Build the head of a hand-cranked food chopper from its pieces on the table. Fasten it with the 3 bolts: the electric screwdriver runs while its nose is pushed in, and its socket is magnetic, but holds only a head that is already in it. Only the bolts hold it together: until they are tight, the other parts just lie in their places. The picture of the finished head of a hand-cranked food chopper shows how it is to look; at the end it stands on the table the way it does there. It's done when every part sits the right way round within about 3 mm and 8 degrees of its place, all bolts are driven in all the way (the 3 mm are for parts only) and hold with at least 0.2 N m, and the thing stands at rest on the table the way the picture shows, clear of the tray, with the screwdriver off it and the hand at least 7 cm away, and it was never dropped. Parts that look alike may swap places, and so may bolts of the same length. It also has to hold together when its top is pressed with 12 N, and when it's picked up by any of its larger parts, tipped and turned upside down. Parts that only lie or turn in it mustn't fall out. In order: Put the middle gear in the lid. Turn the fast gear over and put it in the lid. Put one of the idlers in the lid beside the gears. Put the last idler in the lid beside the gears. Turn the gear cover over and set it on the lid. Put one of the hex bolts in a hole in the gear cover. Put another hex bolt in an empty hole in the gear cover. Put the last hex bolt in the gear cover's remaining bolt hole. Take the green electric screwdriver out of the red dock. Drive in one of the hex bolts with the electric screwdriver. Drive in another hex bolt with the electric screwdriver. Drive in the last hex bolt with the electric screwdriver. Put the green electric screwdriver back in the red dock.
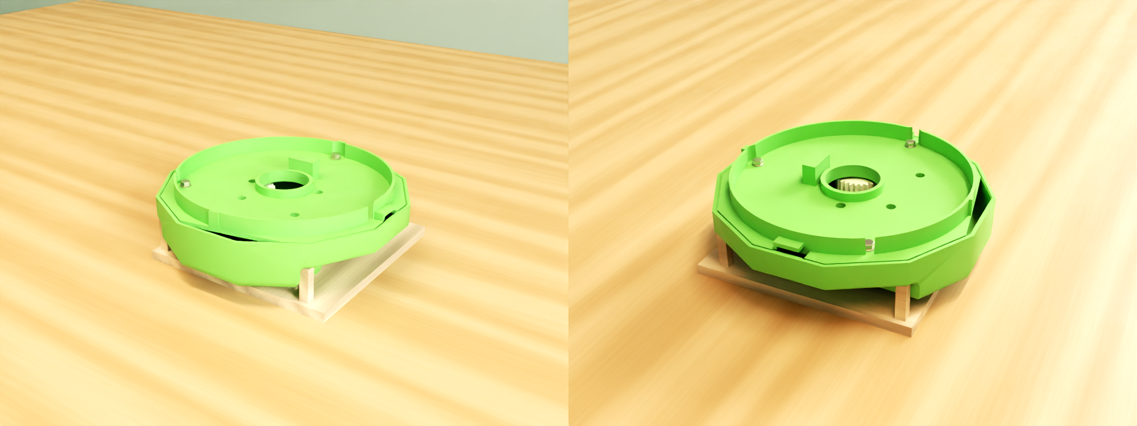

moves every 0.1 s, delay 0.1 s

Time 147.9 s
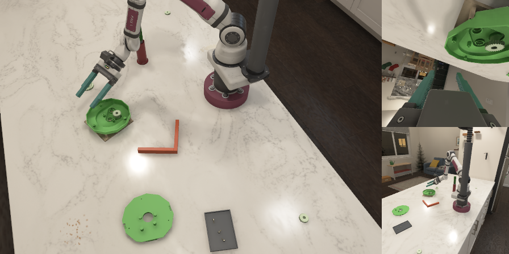C553 R410711438437545437575515436056

R485506530495518499500
R486507532495518499500
R487507534496518500500
R489508535497518500500
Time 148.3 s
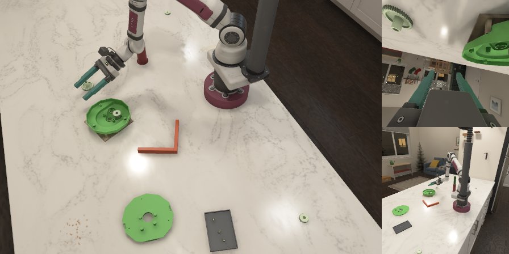C553 R403714451423541451556508417056

R492510536497519500500
R494511537497519500500
R495513538497518501500
R496514537497517501500
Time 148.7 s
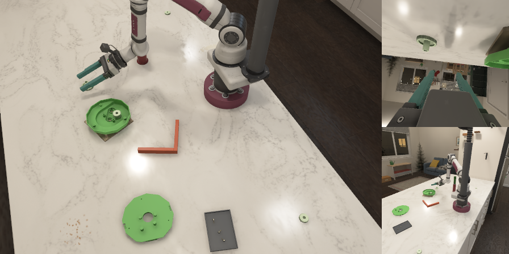C553 R399718467412539472532503405056

R498515526498513500500
R500516512
R500512504500502500500
hold
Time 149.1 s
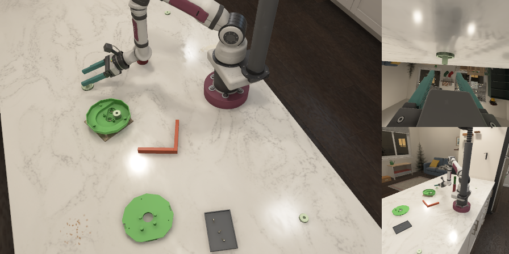C553 R398724478408538486515500401056

hold
hold
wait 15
R500501500
R500506500500501500500
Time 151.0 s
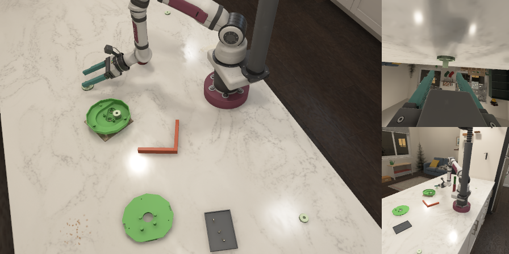C553 R398726478408537487514500401056

R500511501
R501513501501501500500
R501513501501501500500
R500511501500501500500
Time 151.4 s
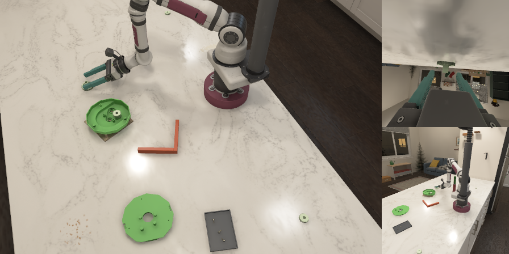C553 R398729479408537488513500401056

R500509501
R500507500
R500505500500500500496
hold
